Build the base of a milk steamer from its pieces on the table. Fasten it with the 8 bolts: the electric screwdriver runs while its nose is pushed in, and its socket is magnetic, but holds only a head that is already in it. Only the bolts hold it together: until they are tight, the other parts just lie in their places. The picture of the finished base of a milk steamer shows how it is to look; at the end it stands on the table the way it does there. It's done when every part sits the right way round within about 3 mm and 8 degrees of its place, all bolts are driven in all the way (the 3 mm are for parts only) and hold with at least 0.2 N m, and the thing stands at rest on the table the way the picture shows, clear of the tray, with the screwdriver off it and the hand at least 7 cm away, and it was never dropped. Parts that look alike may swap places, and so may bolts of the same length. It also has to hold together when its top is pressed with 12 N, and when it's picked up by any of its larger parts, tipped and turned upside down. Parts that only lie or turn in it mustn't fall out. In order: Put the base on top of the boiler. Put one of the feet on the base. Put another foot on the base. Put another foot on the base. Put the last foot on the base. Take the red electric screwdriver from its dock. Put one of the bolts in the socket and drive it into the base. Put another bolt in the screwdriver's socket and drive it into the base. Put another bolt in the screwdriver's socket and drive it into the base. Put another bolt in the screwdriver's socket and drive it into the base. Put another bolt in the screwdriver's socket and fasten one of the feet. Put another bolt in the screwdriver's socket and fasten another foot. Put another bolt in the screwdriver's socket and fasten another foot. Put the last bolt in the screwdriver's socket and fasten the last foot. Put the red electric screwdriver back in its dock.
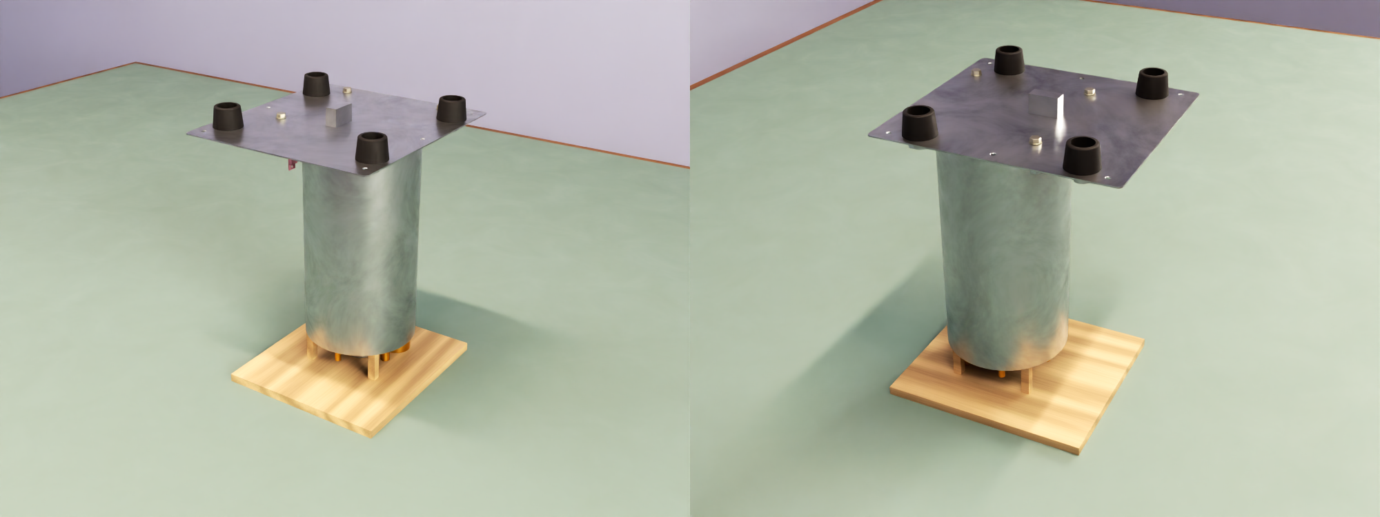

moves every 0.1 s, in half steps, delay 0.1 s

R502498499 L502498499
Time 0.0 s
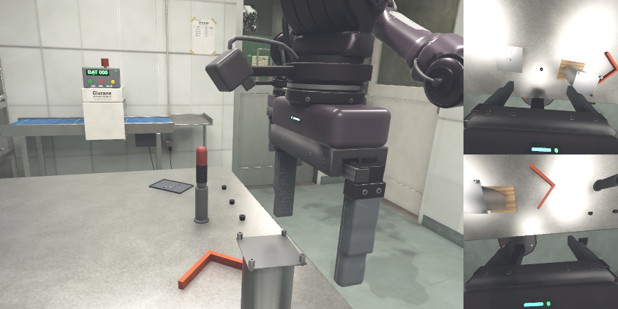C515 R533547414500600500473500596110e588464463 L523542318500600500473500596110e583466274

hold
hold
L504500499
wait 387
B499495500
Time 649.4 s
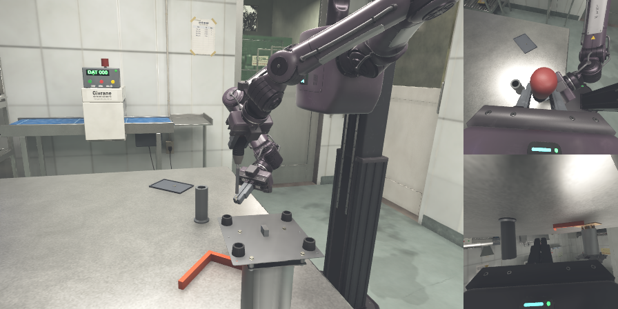C515 R510597471447543427581500441002e509532581 L509555473473573563592500540033e591464406

R504488501
R501490502
R501494502
R501496502
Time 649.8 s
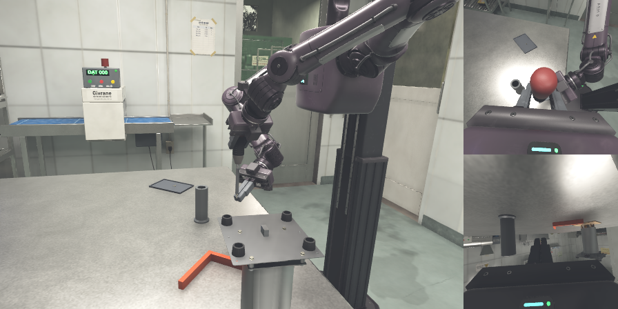C515 R510595471447543427581500441002e508531581 L509555473473573563592500540033e591464406

R501496502
R501496502
R501494502
hold
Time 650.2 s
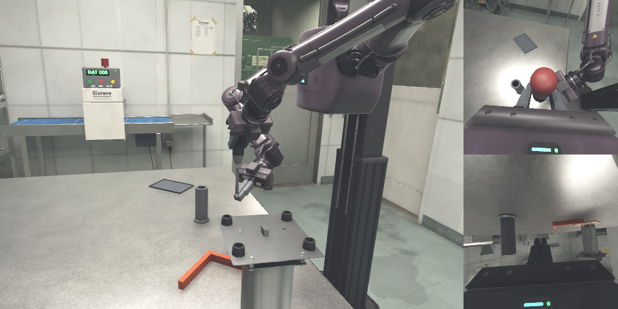C515 R510595471447543427581500441002e508531581 L509555473473573563592500540033e591464406

hold
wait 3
Re517526523
hold
hold
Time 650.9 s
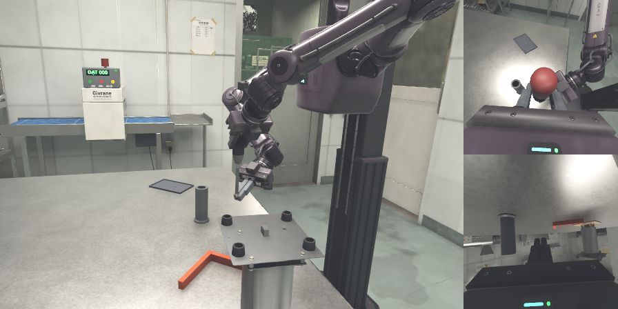C515 R510595471447543427581500441002e510533583 L509555473473573563592500540033e591464406

hold
hold
hold
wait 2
R501496502498496501500
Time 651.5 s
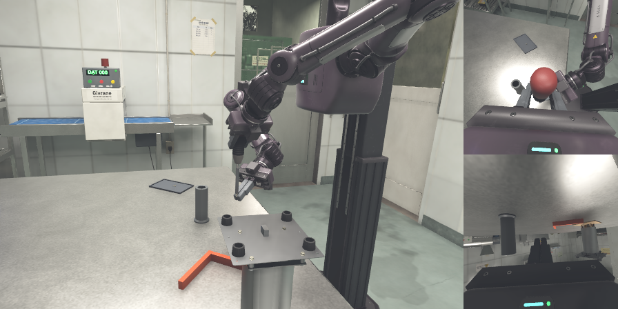C515 R510595471447543427581500441002e510534584 L509555473473573563592500540033e591464406

R500496500498492501500
R502496500500486502500
R503496503500482502500
R503496503500478500500
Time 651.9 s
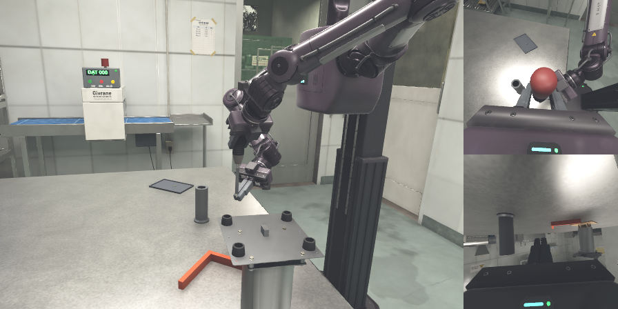C515 R510595471450542424583500445002e509533586 L509555473472573562592501540033e591464406

R501496504500476500500
R499496504498476500500
R500496502498474500500
R500496500500472500500
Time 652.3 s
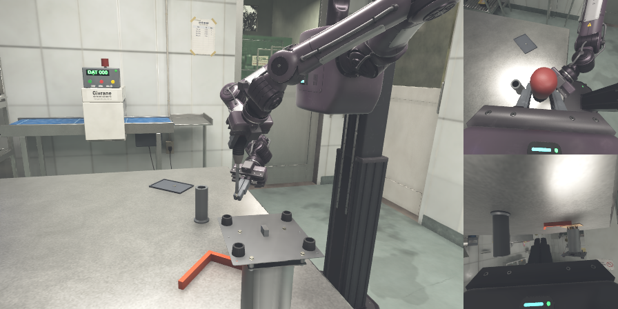C515 R510594471465542416592501462001e506527590 L509555473472573563592501540033e591465406

R502496500500472500500
R501496502500472502500
R501496502498476501500
hold
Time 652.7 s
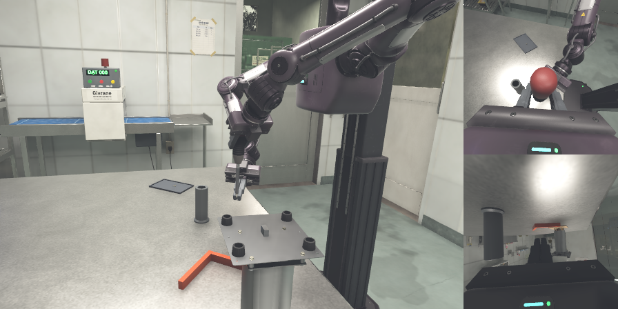C515 R510594471484543411598501483001e503521592 L509555473472573562592501540033e591464406

R501498502500502500500
R501498502500506500500
hold
hold
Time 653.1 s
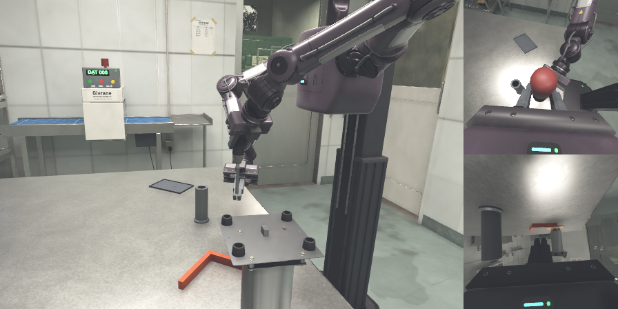C515 R510595471487543410599501486002e502520592 L509555473473573563592500540033e591464406

hold
Re522534528
hold
hold
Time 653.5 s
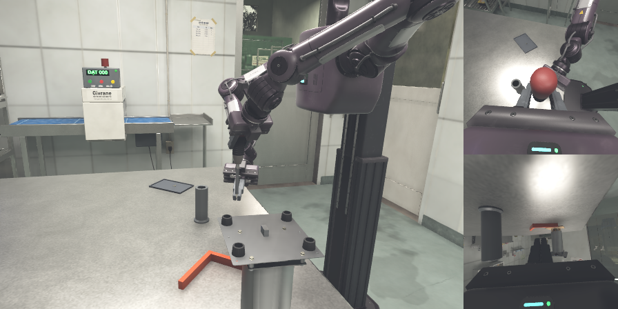C515 R510595471486543411599500485002e504523595 L509555473473573563592500540033e591464406

R501496502
hold
hold
hold
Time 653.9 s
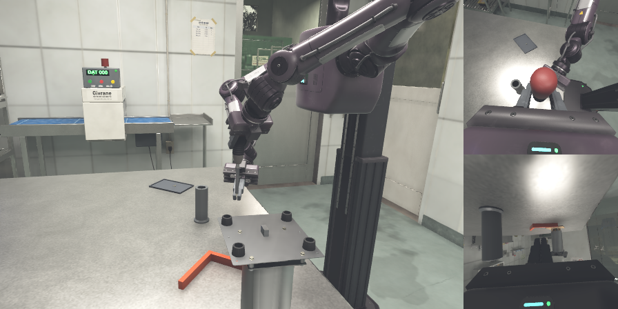C515 R510595471486543411599501485002e505525596 L509555473473573563592500540033e591464406

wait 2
R501498502
R501500502
R501500502500494500500
R501500502500490500500
R500498502500482500500
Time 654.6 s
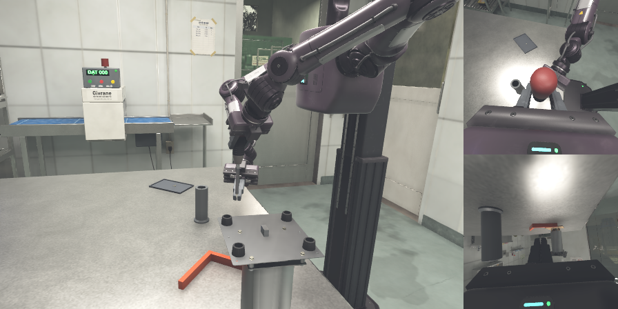C515 R510595471488543410599501487002e505524596 L509555473473573563592500540033e591464406

R501498502500476500500
R500498502500472500500
R502498500500470500500
R501498502500470500500
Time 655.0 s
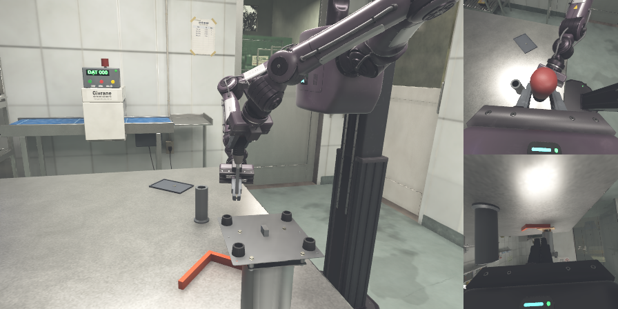C515 R509595471503543410600501504002e503520595 L509555473473573563592500540033e591464406

R501498502500472500500
R501498502500484500500
R501498502500498500500
R501498502498504500500
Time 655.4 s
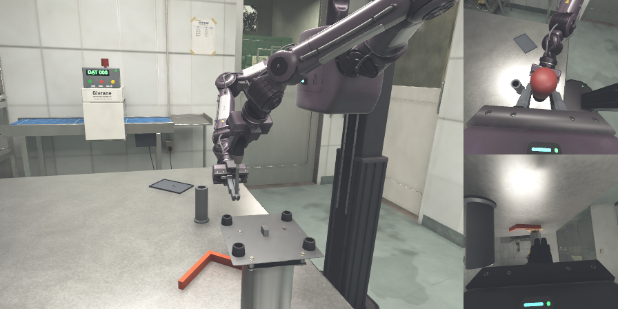C515 R509595471520543412597501522002e501517592 L509555473473573562592501540033e591464406

R501498502
hold
hold
Re511524515
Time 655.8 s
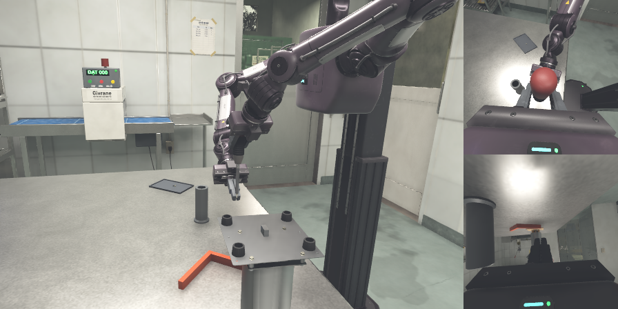C515 R509595471519542411598500521002e501518592 L509555473473573563592500540033e591464406

hold
hold
hold
hold
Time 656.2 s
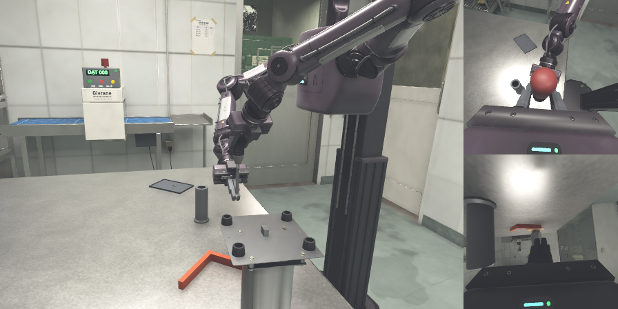C515 R509595471519542411598500521002e503520595 L509555473473573563592500540033e591465406

hold
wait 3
R501496502500498500500
R501496502500494500500
R501494502500490500500
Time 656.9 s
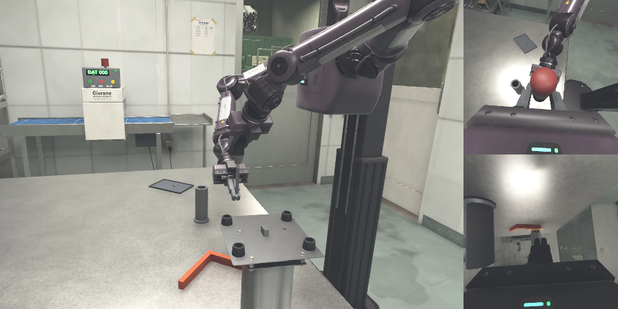C515 R509595471520542412598500522002e502520595 L509555473473573563592500540033e591465406

R501496502500486500500
R501496502500482500500
R501496502500480500500
R501496502500478500500
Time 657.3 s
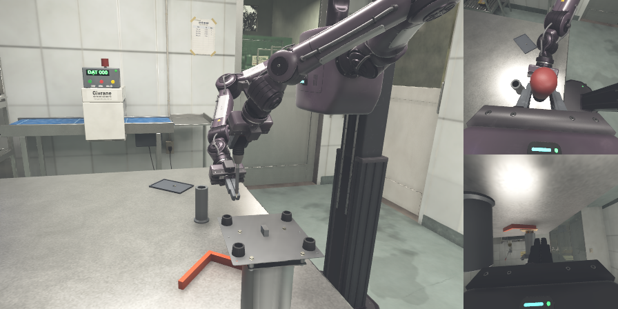C515 R509595471530543415594500533002e501518592 L509555473473573563592500540033e592465406

R501496502498478500500
R501496502498478500500
R501496502500476502500
R502496500500476500500
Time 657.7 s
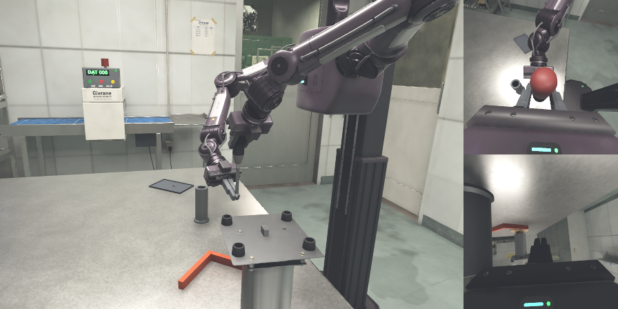C515 R509595471542543420588500547002e500516586 L509555473473573563592500540033e592465406

R502498500498478500500
R501496502498486500500
R501496504500500500500
R501496502500506500500
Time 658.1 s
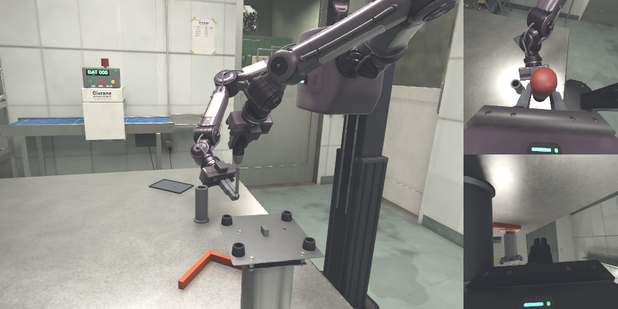C515 R509594471554542427580500560002e500515579 L509555473473573563592500540033e592465406

hold
hold
R501498502
hold
hold
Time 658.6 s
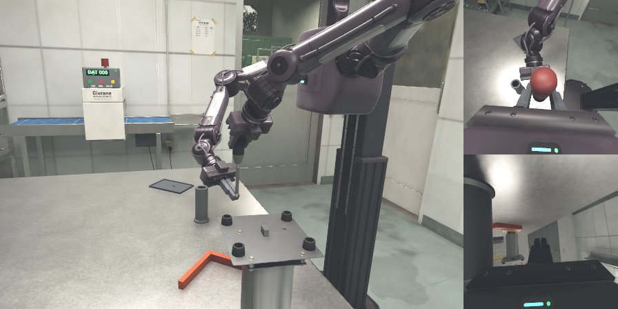C515 R509594471552543426582500558002e500515580 L509555473473573563592500540033e592465406

hold
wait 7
R503496503500504500500
R503496503500510500500
R501496504498514500500
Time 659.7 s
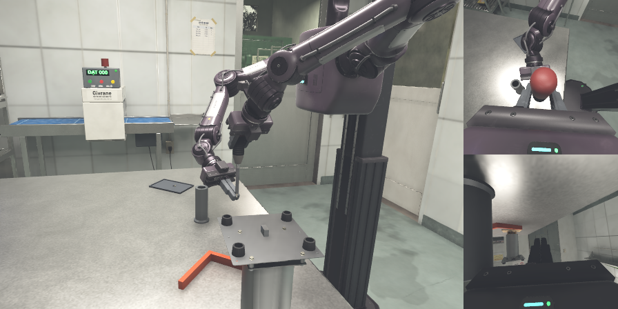C515 R509594471551543426582500557002e500515581 L509555473473573563592500540033e592465406

R499496504498518500500
R500498502498522500500
R500498500498524500500
R502500500500526500500
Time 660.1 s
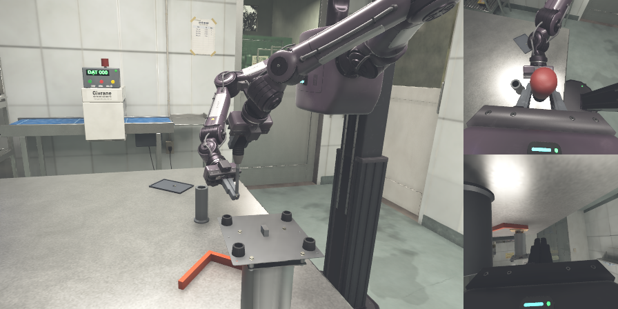C515 R509594471541542419589500545001e500516587 L509555473473573563592500540033e591465406

R502498500500528500500
R503498503500528500500
R503498505500528500500
R501498504500528500500
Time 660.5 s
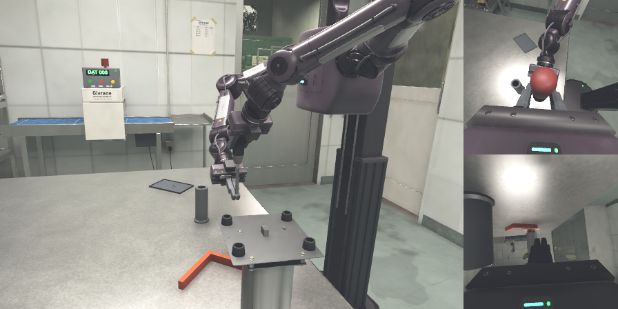C515 R509594471523542412597500526002e502520594 L509555473473573562592500540033e591465406

R501500502500522500500
R501500502500506500500
R501500502500494500500
hold
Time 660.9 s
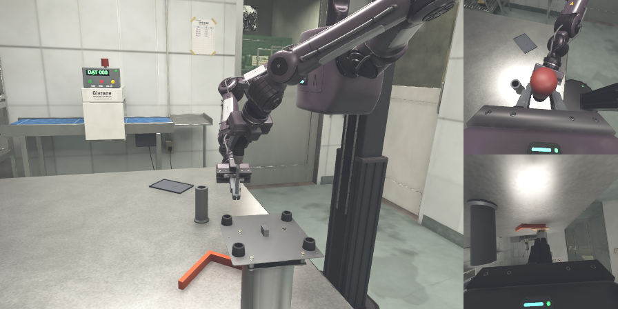C515 R509594471511543410599500512001e504522597 L509555473472573563592501540033e592465406

hold
R501498502500498500500
hold
R501498502
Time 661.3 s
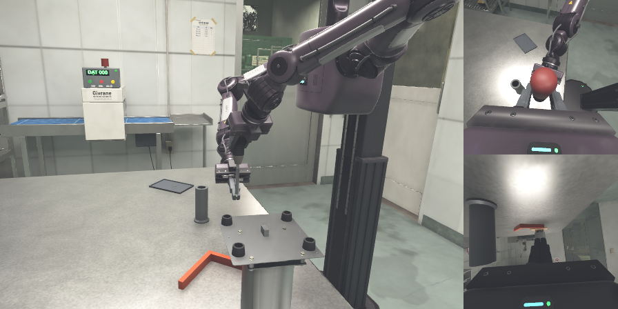C515 R509594471513543411599500514001e503522596 L509555473473573563592500540033e591465406

Re514522510
hold
hold
hold
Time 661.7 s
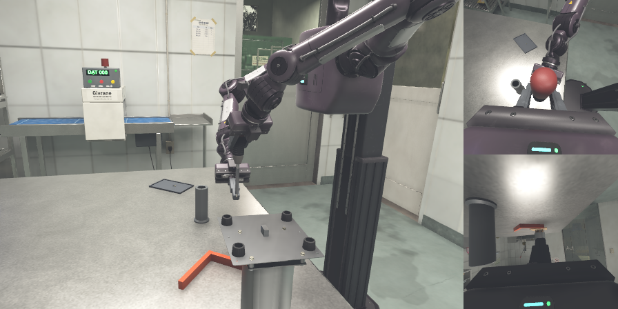C515 R509594471513543411599500514000e505524598 L509555473473573563592500540033e591464406

L501496502500500498500
hold
hold
hold
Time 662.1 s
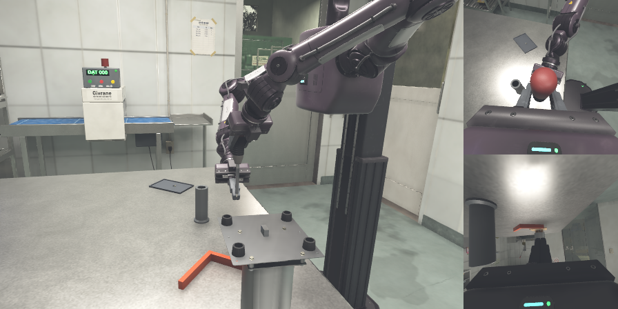C515 R509594471513543411599500515000e505524598 L509555473473573562592500540033e591464407

hold
R502498500498504501500
R502498500498510501500
R501498502500520500500 L501498502502500500500
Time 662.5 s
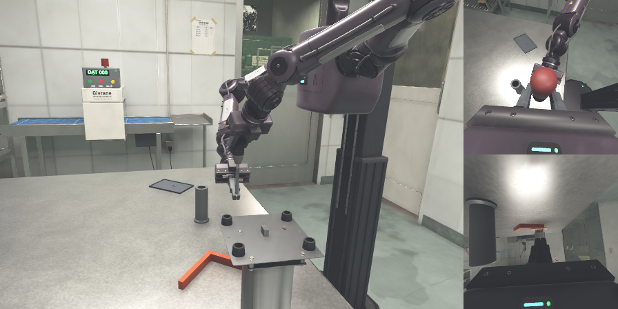C515 R510594471512542410599500514000e505525598 L509555473473573562592500540033e591464407

R501498502500526500500
R501496502500528500500
R501496502500530500500
R502498500498530500500
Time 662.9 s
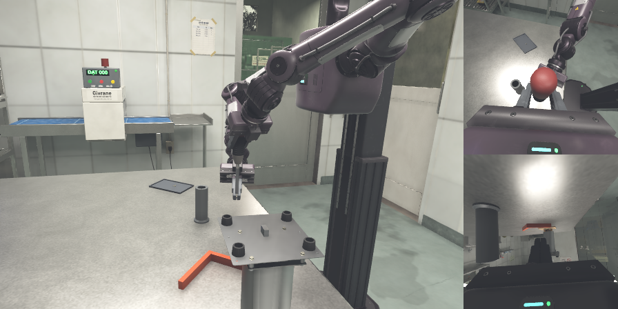C515 R510594471496543410600500496001e508528601 L509555473473573563592500539033e591464406

R502498500498526500500
R501498502
R501496502500500502500
hold
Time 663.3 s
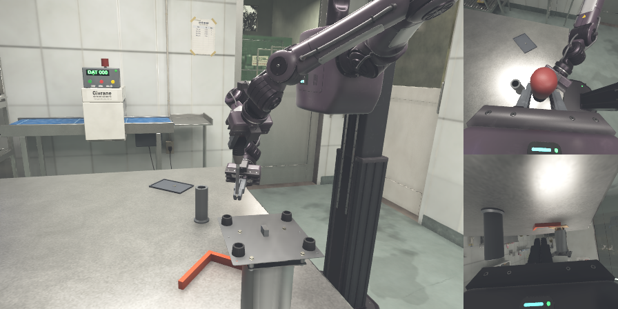C515 R510594471481543412598500479002e512533601 L509555473473573563592500539033e591464406

R501498502
hold
L503496503
hold
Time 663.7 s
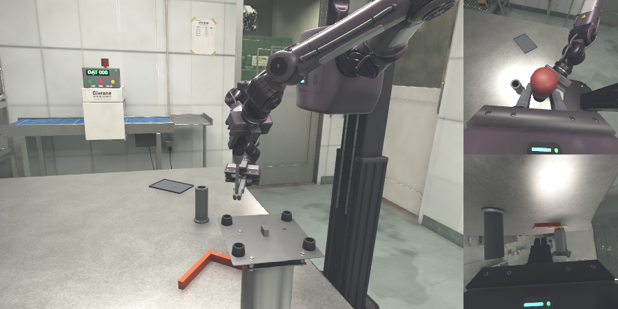C515 R510594471482542411598500480002e511533601 L509555473473573563592500540033e591464406

Re513514507
hold
hold
hold
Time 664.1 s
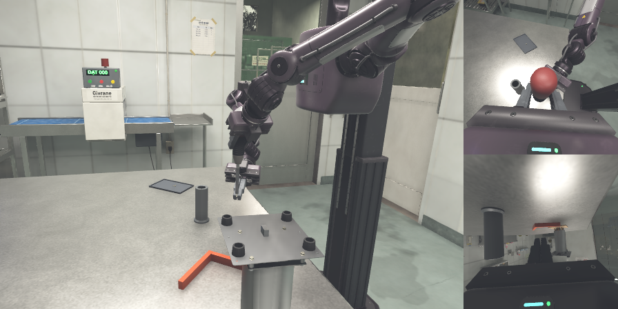C515 R510594471482542411598500480002e513534602 L509555473473573563592500540033e591465406

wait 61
R502496500
hold
R502496500500500500514
R501498502500500500508
hold
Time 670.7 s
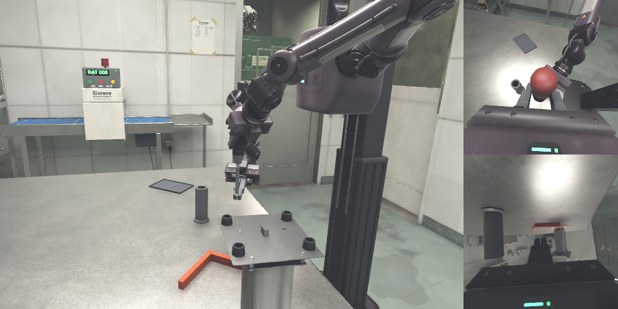C515 R510594471482543411598501480002e513534602 L509555473473573563592500540033e591464406

hold
hold
hold
R503502505
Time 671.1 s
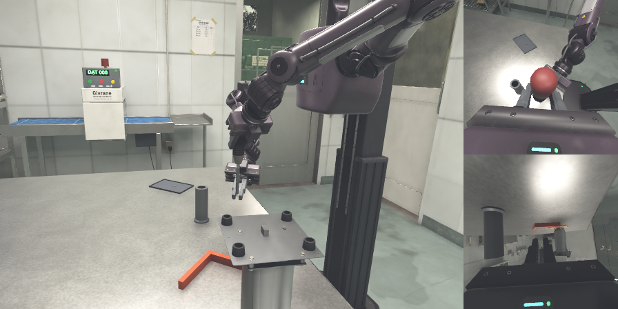C515 R510594471482543411598500480009e513534602 L509555473473573563592500540033e591465406

R503506513
R504514524499500498500 L502496500
R506520534499502494500 L501494496500498500500
R501518539501506486500 L500486482500492500500
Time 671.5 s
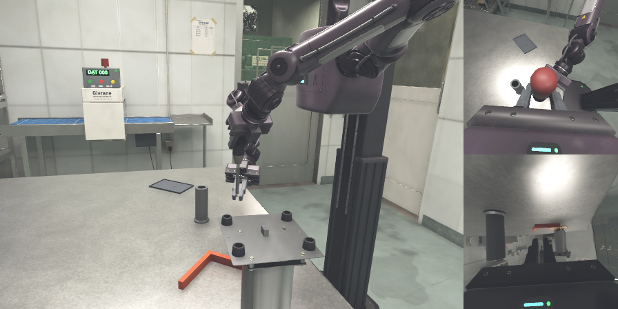C515 R510596473482542411598500480009e514535604 L509555473473573563592500540033e591465406

R493504537502512474500 L498474458500486502500
R486490534504520460500 L493460435500478502500
R478480530504524451500 L490450415500472500500
R474476529502528449500 L489444404500470500500
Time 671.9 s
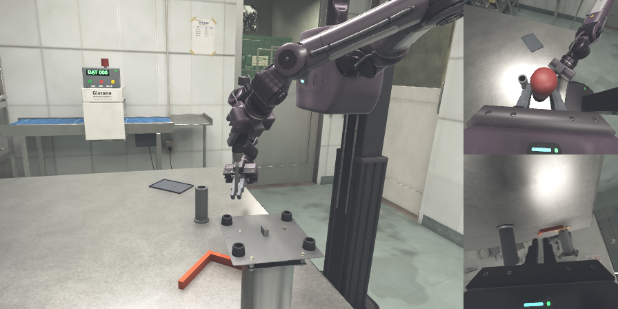C515 R509598480483546413595485473009e515533610 L508551466468573561588500547033e601467405

R474476529504530450500 L489446403500468500500
R477476527506530450500 L492446405498468500500
R473476526506532450500 L496446408498468500500
R472478528506534450500 L496444408500468500500
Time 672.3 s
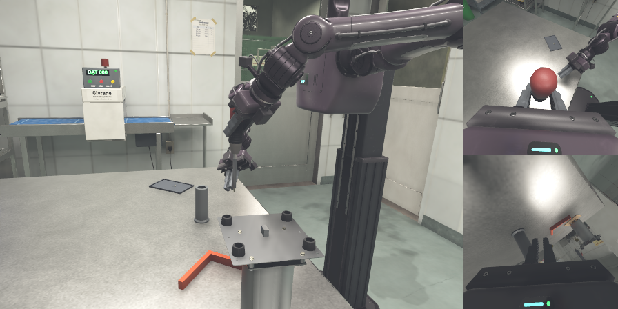C515 R503592487485557419571450451009e515529616 L505539443453573550573500568033e614478404

R472482530506536452500 L496446406500468500500
R471488532505538454500 L498448407500468498500
R471496534507538456500e495488503 L498450407500468500500
R471500534506540458500 L497452404500468500500
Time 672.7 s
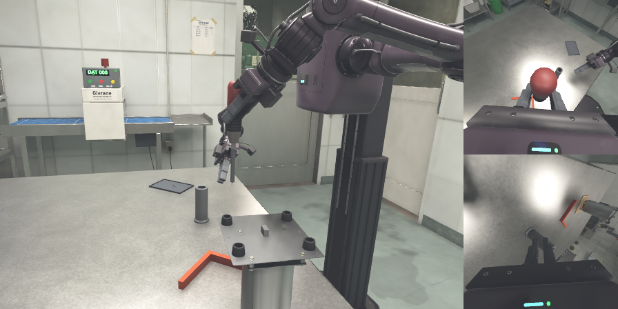C515 R496589493486566426533432434009e515527619 L503528422443573538555499584033e616492403

R471502534506542458500 L494460400500466500500
R471504534508544459500 L493476395498466500500
R469502534508544461500 L495494396498468501500
R469500534507546463500 L498506399498470501500
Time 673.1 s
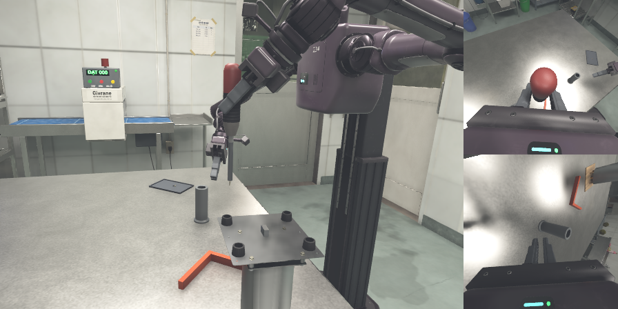C515 R490590500486574434489433427009e514525620 L501520400436573523533499594033e617485403

R471502532507546465500 L501510403500470500500e494474501
R471502532507548465500 L502510424500476500500
R471504532506550467500 L501510455498486501500
R471502532506550468500 L501504480498492501500
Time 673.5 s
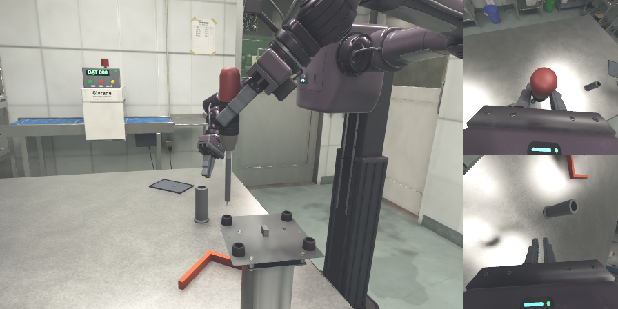C515 R483590507486581443446445436009e514525619 L500523379433573510513499599033e616481404

R473500533507550471500 L503500497
R471498532507552471500 L503498503500500500500
R471500532507552473500 L505498503
R472500530506552475500
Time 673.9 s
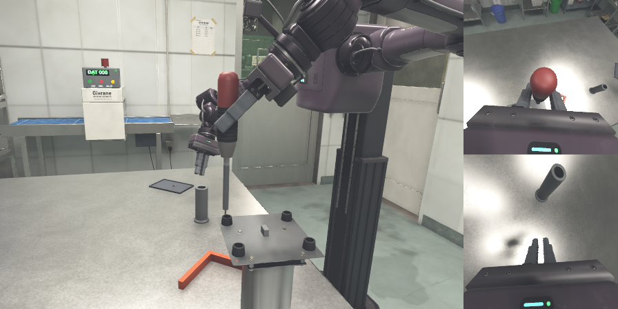C515 R476591514486587453415465461009e513525616 L500524376432573507509500600033e616480404

R472500530506554477500e486498482
R472500530505556479500
R474498531505556479500
R474498531505556481500
